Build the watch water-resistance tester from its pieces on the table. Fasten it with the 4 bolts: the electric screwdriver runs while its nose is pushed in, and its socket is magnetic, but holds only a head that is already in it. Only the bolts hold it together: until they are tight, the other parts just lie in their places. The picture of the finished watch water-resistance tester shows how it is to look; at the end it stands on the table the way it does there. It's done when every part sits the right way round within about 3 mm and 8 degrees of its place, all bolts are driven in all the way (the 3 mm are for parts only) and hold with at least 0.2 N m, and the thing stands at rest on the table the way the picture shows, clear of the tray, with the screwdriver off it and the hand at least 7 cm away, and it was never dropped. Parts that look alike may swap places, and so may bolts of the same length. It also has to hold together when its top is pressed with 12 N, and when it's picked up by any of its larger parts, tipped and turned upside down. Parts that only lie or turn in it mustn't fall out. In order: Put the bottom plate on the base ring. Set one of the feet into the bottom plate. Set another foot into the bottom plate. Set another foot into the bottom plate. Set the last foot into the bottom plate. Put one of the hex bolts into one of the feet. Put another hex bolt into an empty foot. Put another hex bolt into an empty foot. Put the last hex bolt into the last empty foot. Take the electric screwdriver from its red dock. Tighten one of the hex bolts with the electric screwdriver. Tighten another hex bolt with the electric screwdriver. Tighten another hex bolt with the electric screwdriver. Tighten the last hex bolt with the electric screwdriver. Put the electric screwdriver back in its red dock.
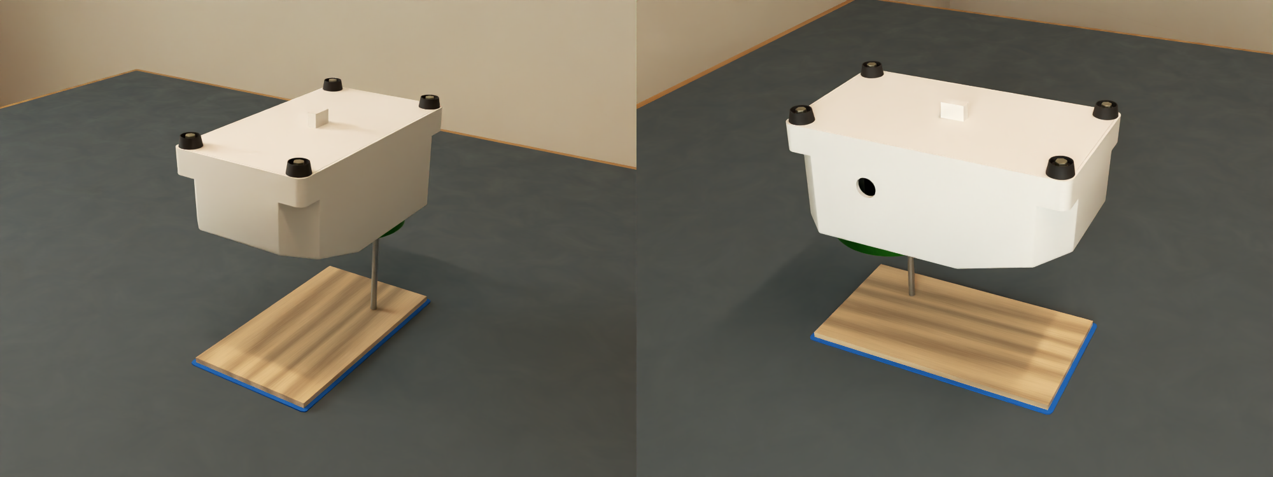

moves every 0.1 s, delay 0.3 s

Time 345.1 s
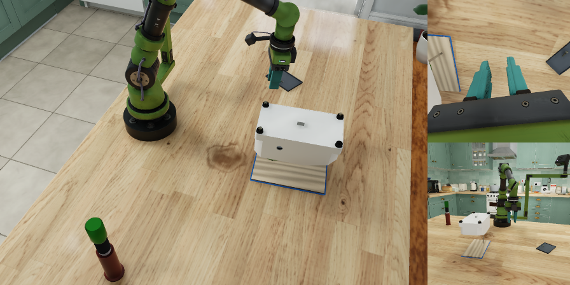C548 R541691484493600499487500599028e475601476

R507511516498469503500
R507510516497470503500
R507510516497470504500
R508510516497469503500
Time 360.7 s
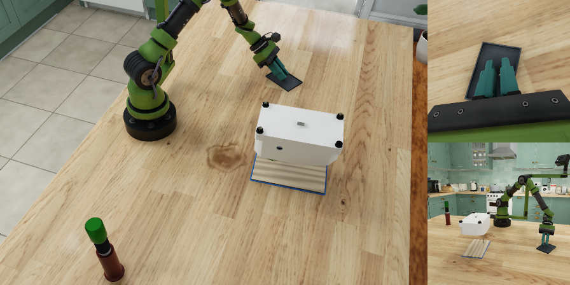C548 R560722531565567464452499412012e493623512

R500503500
hold
hold
R500501500500500500495
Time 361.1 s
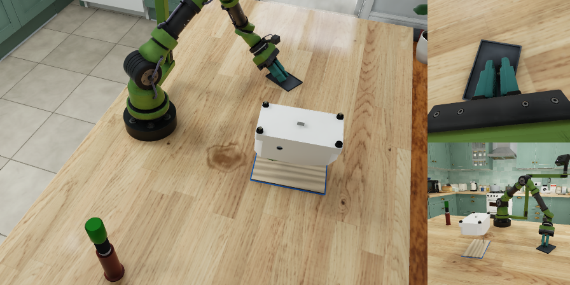C548 R560723531565567464452499412012e493624513

hold
hold
R500501500500500500497
hold
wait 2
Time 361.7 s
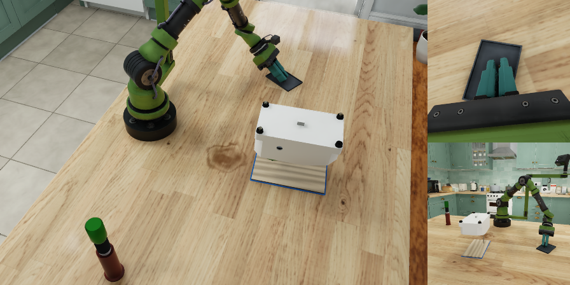C548 R560723531566566464452500412008e493624513

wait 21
R500500500
R500497500
R500493500
R500488499
R499484496500501500500
R499477486500508500500
R498471473500516500500
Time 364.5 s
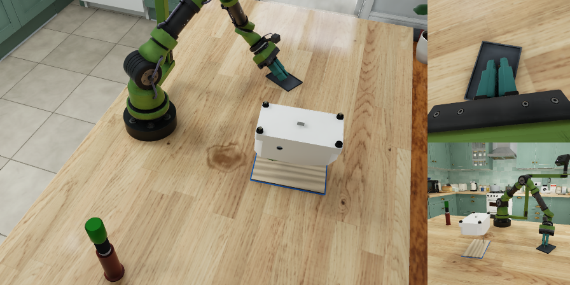C548 R560721531565567464452499412008e492623512

R498469462500523500500
R498472455500528500500
R499476453500530500500
R500479452500530500500
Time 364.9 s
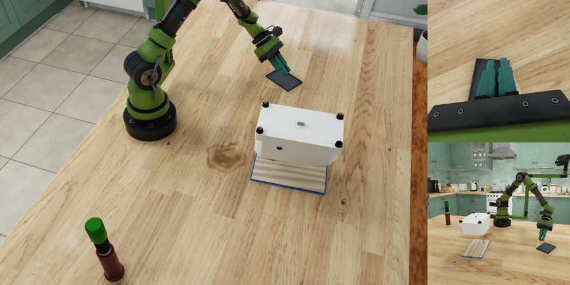C548 R559709520556567451435500424008e489617507

R501480453500530500500
R503480454499530500500
R504481454499530500500
R505481455500530500500
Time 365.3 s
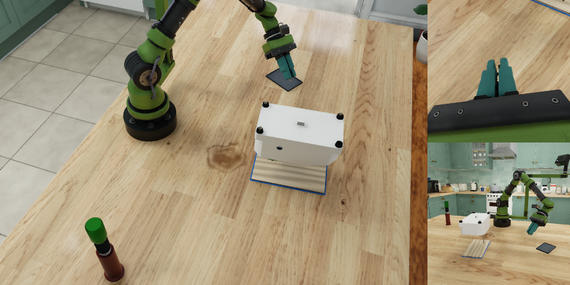C548 R559700500530567432408500460008e491616502

R506482457503529500500
R506482459508528499500
R505481460513526498500
R504481462516523496500
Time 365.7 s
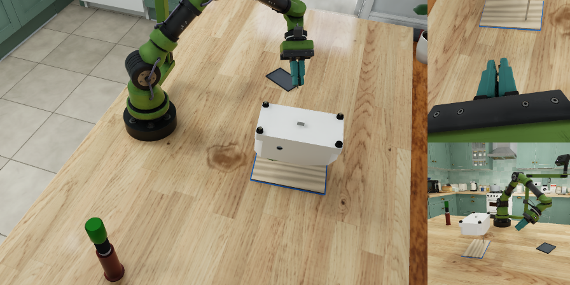C548 R562691481497568427400500504008e497620498

R504482463518522493500
R504483463519521491500
R504482463518520489500
R504482464518520488500
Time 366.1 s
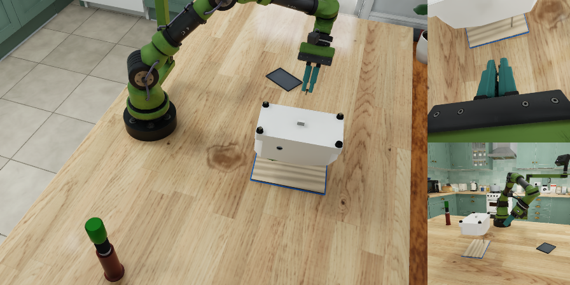C548 R564683464478584450408500540008e500620485

R503482464518519486500
R503482463518518484500
R504482461518514482500
R505482458517509481500
